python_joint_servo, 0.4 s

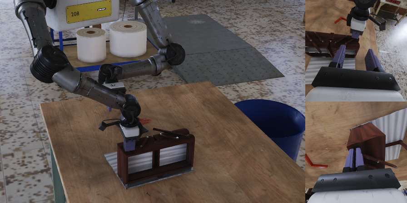R joints 68 17 -113 77 73 -58 -2, 499 -72 180, 0 0 -100, -95 32 0, 5. L joints 28 22 -96 115 -43 -81 -93, 341 -25 274, 90 -26 -36, -27 -96 0, 54. Torso joints 584. Base. Camera 1778 -906 1174, -71 52 -46, 58 81 2
right.servo_j([1.187, 0.295, -1.969, 1.345, 1.275, -1.016, -0.030])
right.gripper.move(0.005)
left.servo_j([0.494, 0.381, -1.675, 2.005, -0.746, -1.408, -1.631])
left.gripper.move(0.054)
torso.move(0.584)
base.move(0.000, 0.000, 0.000)

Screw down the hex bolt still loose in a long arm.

right.servo_j([1.135, 0.316, -1.875, 1.348, 1.218, -1.077, 0.918])
right.gripper.move(0.000)
left.servo_j([0.496, 0.381, -1.674, 2.009, -0.744, -1.410, -1.634])
torso.move(0.582)
